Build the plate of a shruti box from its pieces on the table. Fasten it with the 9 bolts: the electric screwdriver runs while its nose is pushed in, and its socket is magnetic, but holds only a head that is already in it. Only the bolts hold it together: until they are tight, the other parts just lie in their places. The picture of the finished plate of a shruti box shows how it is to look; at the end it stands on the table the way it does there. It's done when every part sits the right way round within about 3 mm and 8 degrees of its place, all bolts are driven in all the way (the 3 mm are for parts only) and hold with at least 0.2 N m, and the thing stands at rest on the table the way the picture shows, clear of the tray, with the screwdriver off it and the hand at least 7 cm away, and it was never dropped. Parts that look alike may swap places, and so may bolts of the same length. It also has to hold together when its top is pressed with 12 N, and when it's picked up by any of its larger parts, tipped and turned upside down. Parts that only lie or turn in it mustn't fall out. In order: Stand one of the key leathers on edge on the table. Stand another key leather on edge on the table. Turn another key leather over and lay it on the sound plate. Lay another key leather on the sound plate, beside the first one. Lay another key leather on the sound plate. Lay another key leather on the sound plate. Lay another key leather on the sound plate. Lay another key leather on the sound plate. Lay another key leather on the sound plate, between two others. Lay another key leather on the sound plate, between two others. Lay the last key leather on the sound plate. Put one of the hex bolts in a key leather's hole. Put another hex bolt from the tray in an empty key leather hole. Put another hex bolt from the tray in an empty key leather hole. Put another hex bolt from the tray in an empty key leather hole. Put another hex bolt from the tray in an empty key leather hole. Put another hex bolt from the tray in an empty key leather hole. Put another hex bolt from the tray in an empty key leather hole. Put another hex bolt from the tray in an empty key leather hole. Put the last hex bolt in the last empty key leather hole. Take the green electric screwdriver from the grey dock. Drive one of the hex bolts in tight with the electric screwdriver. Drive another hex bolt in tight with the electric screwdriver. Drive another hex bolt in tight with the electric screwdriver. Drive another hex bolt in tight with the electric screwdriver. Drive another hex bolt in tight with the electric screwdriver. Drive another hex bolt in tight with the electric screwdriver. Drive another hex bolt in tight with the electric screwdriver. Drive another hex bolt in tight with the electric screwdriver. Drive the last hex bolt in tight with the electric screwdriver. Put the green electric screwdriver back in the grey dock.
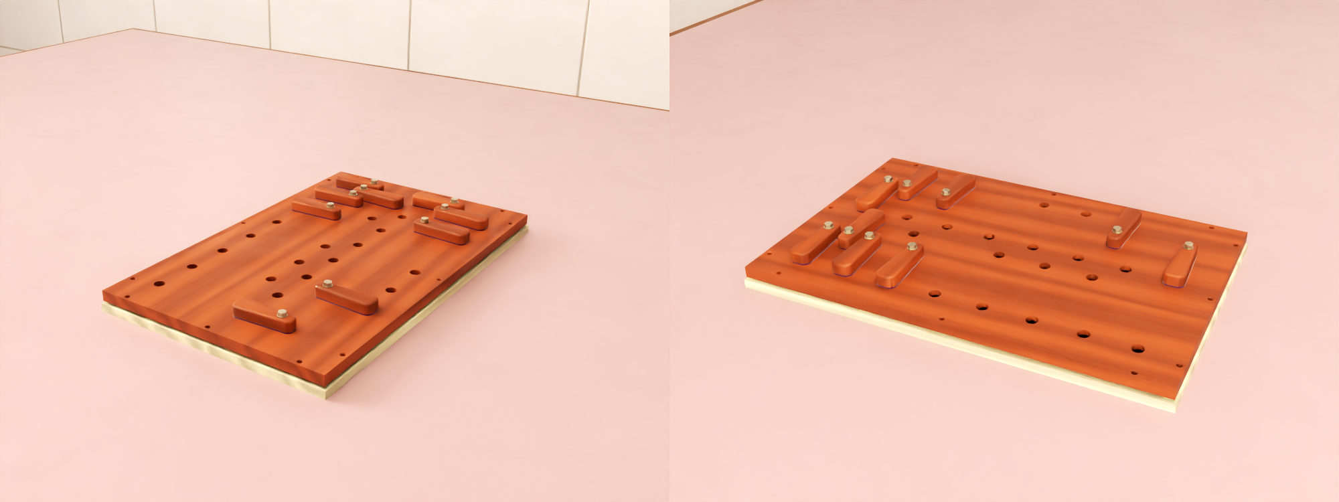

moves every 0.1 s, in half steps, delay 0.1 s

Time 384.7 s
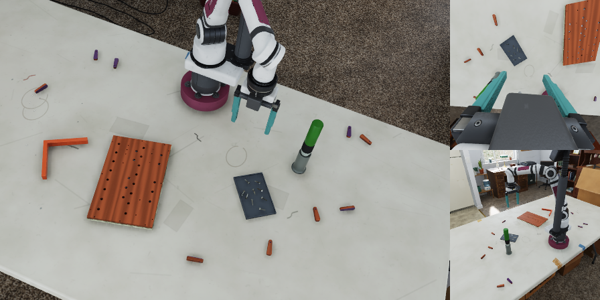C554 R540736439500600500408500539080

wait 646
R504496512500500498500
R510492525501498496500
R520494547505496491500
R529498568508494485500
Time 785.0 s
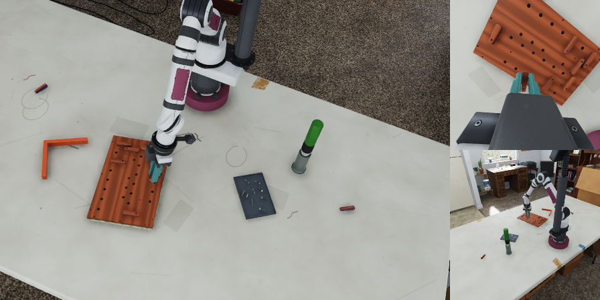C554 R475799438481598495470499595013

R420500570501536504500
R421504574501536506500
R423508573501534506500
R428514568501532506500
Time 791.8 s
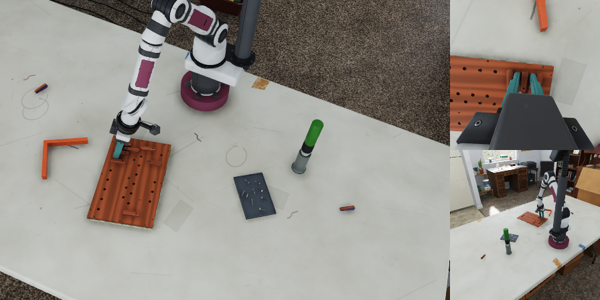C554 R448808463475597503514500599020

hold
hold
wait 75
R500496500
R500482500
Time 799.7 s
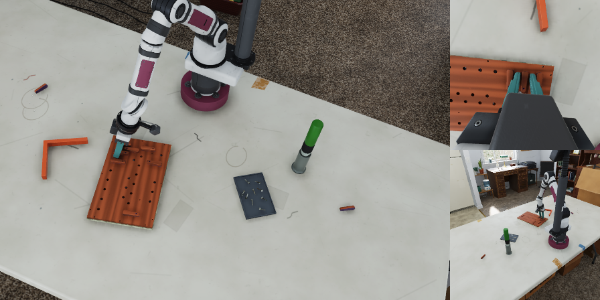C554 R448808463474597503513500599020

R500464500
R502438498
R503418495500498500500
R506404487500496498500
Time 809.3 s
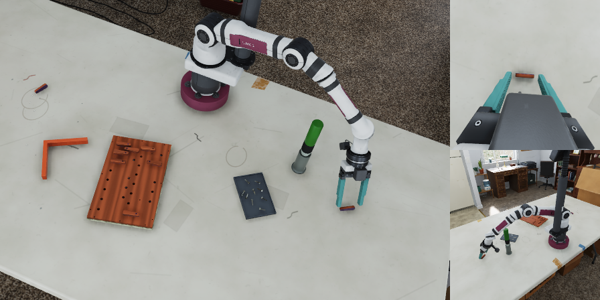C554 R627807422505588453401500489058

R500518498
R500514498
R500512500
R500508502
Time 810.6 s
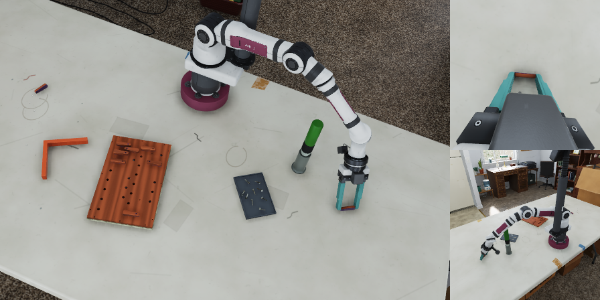C554 R627812422505588453401500489046

R500502500500500500490
R500502500500500500490
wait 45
R500490500
R498472500
R496446501
R490426502502500502500
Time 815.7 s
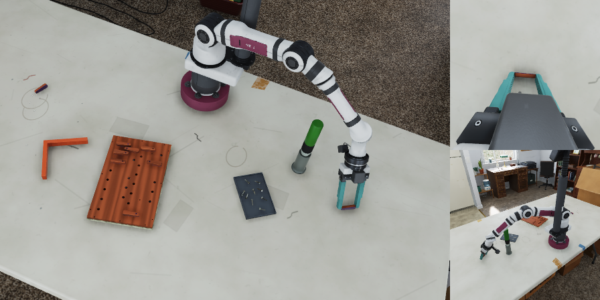C554 R627809422506588453401501489046

R483410505
R473402510504500501500
R464400514
R454402516506502501500
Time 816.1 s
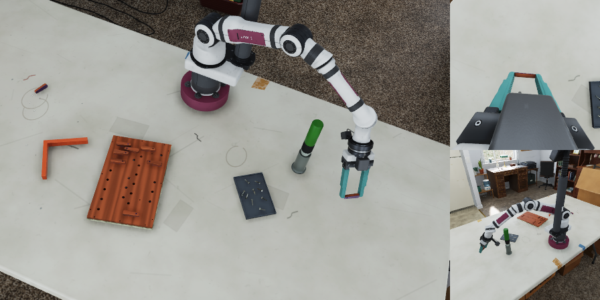C554 R623791423506589454401501489046

R446406517508502501500
R438410516510502500500
R430416518511502502500
R424422518512502502500
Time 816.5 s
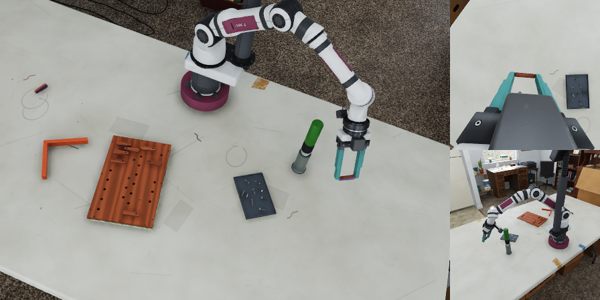C554 R614774426507590457401502489046

R418430521514502502500
R414436522516502501500
R410440523516502501500
R407444523518502501500
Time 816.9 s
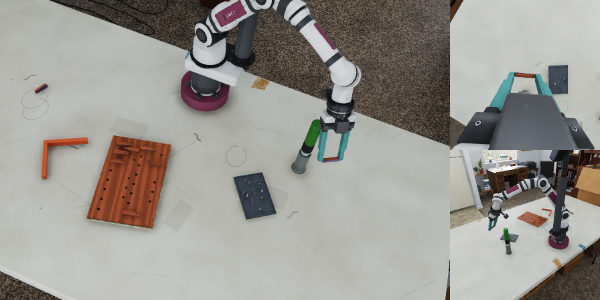C554 R596756431507594466401504490046

R403450524522502500500
R400456522525504502500
R398462523525504502500
R396466523527502502500
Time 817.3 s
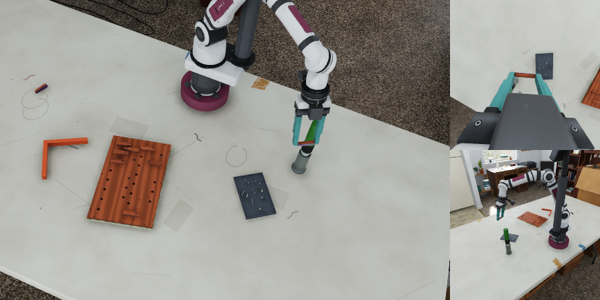C554 R576746436507598480400506492046

R395472525529502501500
R393476528531504503500
R393482530533504503500
R392486532535502502500
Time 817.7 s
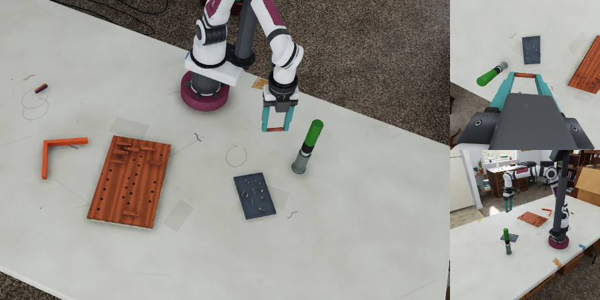C554 R554739441508600498400508495046

R393492538537502502500
R395494541539504504500
R400496547539504504500
R403498554541502503500
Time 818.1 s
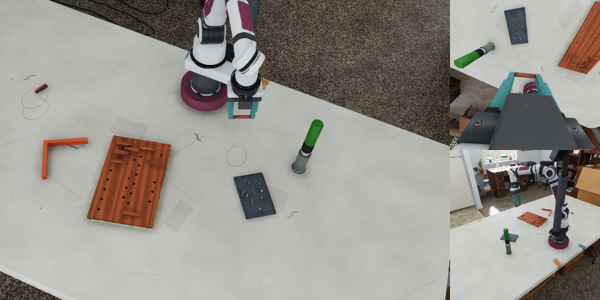C554 R532737449508597523400508500046

R406500560543502503500
R409502563545502503500
R411512563547502504500
R413526561549502504500
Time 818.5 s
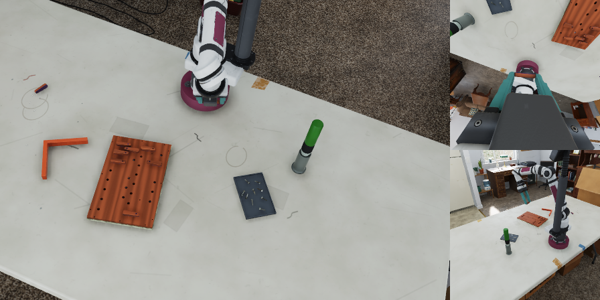C554 R512737461508587549400507504046

R417546548549502504500
R424564531545502505500
R435580511537500504500
R444588495527500504500
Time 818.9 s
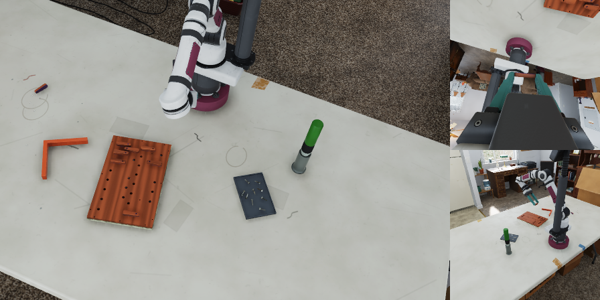C554 R497744470509568573400504508046

R451594486519498503500
R454598481514498502500
R462600478511500502500
R468604475507500503500
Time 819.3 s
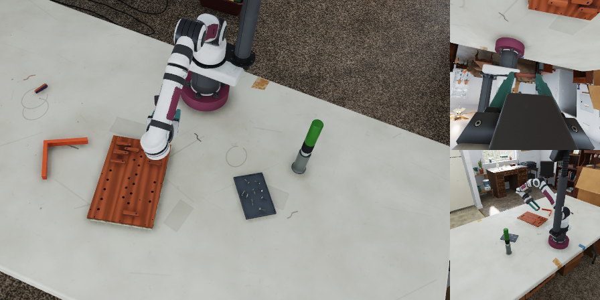C554 R485765469508551586400500509046

R472604478502498502500
R479606481502498502500
R483600484
R488590490
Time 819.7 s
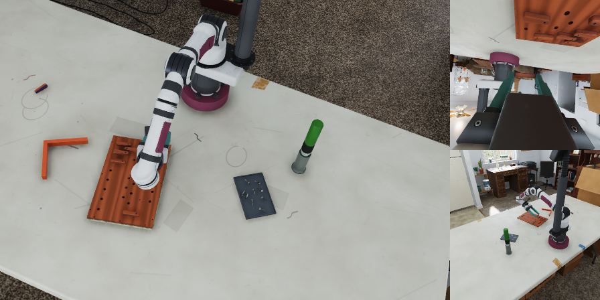C554 R479786465507546588400499509046

R491574493498500500500
R495562497
R498542498
hold
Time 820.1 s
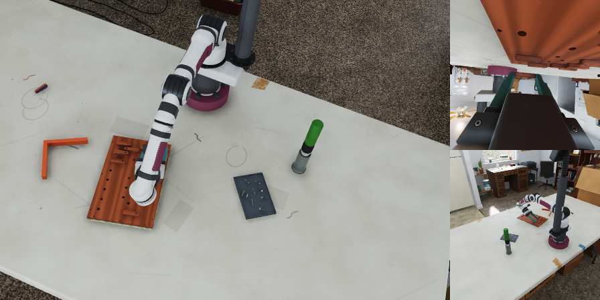C554 R478800464507546589400498509046

hold
hold
hold
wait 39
R500502498
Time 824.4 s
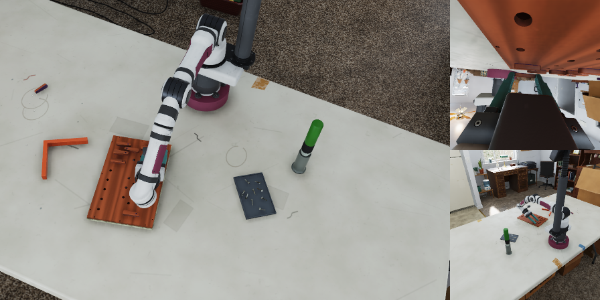C554 R477804463507547588400498509046

R500508498
R500510500
R500510500
R500508498498500500500
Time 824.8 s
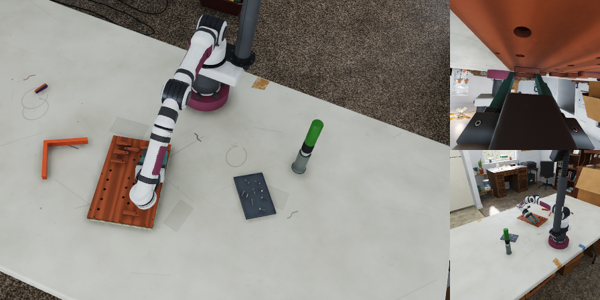C554 R478806463507546588400498509046

hold
R498502500
R500502500
R500504500
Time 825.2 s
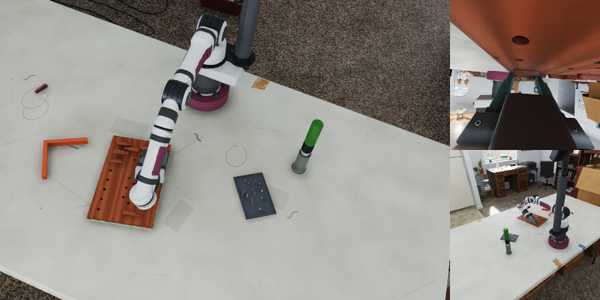C554 R477807463507547588400498509046

hold
R500502500500500500514
R500502500500500500507
hold
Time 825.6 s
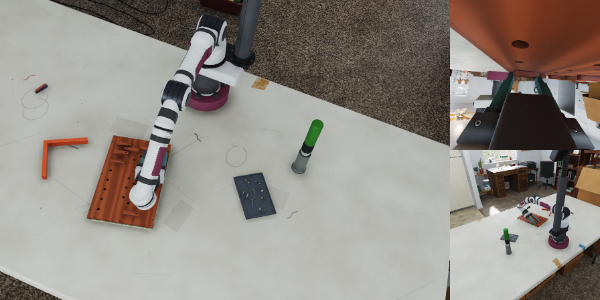C554 R477807463507547588400499509046

hold
hold
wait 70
R500498500
R500486500
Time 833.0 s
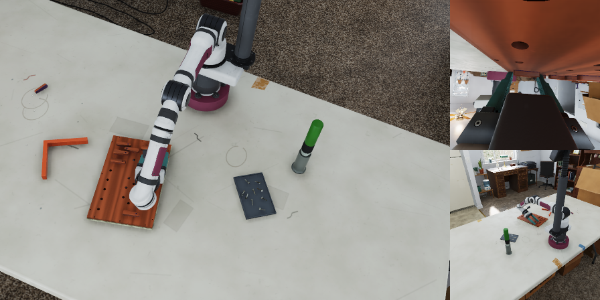C554 R477807463507547588400498509053

R494472503498500500500
R473468510491502506500
R447470521485504510500
R422478531480508513500
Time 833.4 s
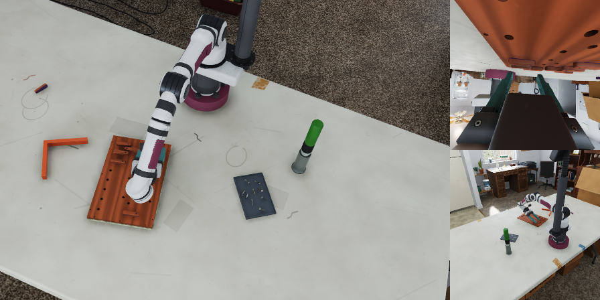C554 R474802465507551586401496510053

R407484538474510516474
R402492542473512519500
R400496545473512519500
R400500547472512517500
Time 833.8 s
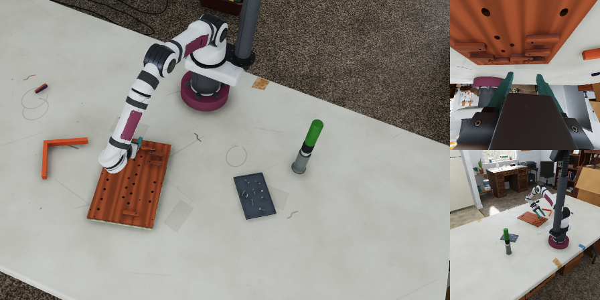C554 R455799473507566575403488519043

R402500546472512515500
R403500550472512515500
R403500552474512516500
R405502554474512514500
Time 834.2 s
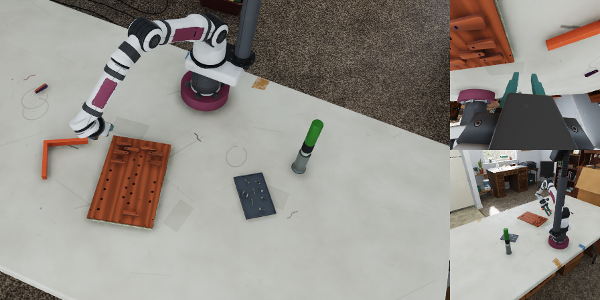C554 R434799483506581559407484532027

R406502558474514514500
R407502562474514512500
R409502562474514512500
R409504563474514512500
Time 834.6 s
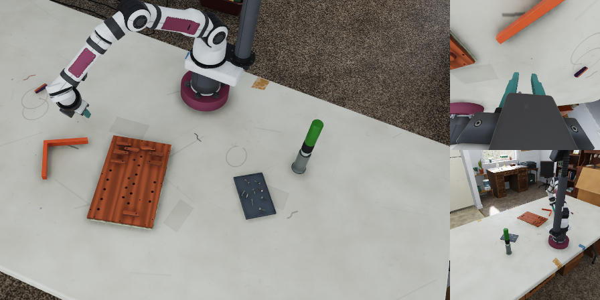C554 R415800495505591542412484545027

R409502565475516510500
R412502567475516508500
R414506569475514508500
R416510570475514508500
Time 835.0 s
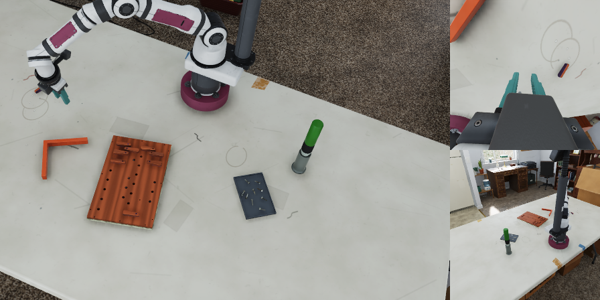C554 R397800508503597524419489557027

R419514572475516508500
R426516569477514508500
R437520561481512505500
R454524544487508504500
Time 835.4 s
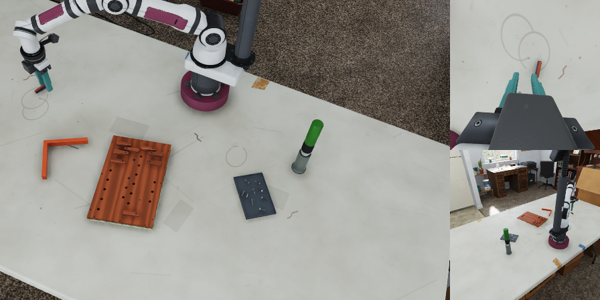C554 R381803522501600506426497567027

R474524525490506504500
R487516510
hold
R498500500
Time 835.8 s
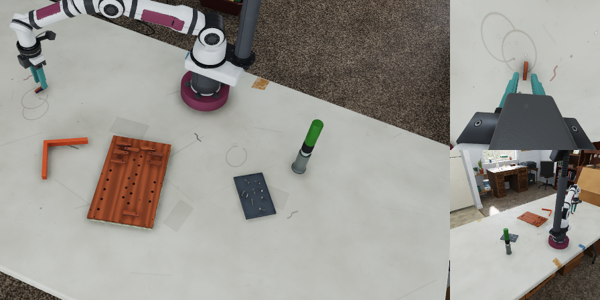C554 R377807527500600500428500570027

hold
hold
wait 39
R500502500
R498510498
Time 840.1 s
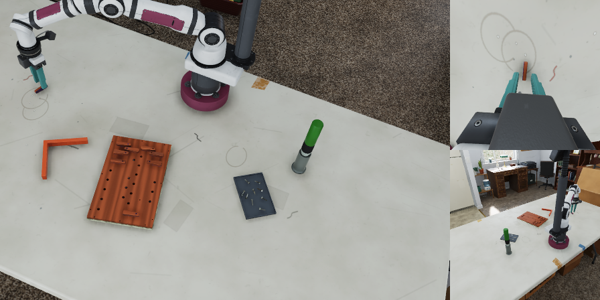C554 R377807527500600501428500570027

R497518496
R497522496
R499522496
R500518498
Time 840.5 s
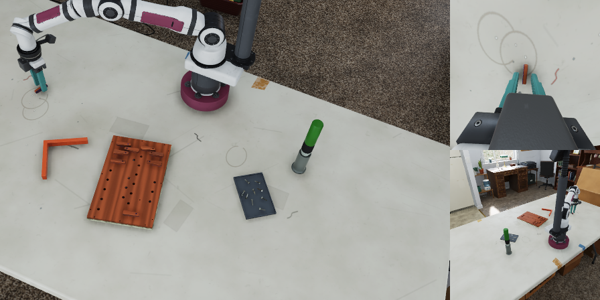C554 R376811527500600501428500570027

R500514500
R500510500
R500506500
R500506500500500500473
hold
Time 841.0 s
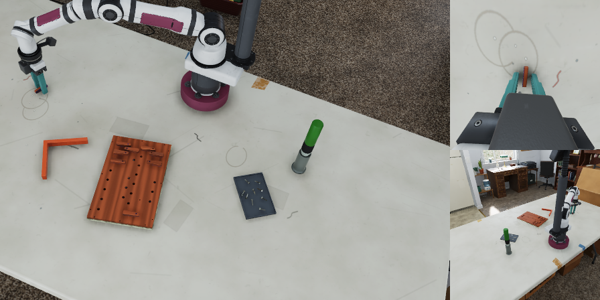C554 R376813526500600501428500570027

hold
hold
hold
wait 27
R502496500500502500500
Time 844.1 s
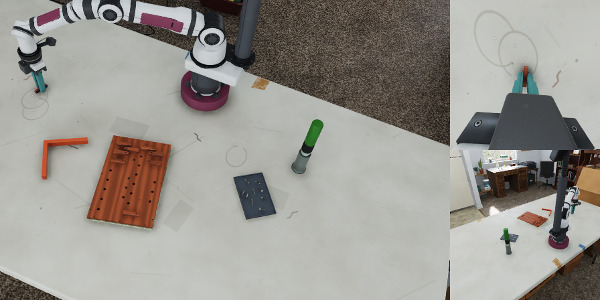C554 R376813526500600501428500570008

R502488500500506500500
R500482500500520500500
R500484500500536500500
R500490500500550500500
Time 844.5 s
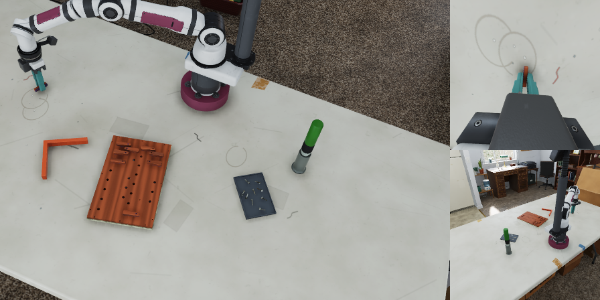C554 R376810526500600501436500577008

R502494502500558500500
R502496502500562500500
R502496500500562498500
R502496500500560498500
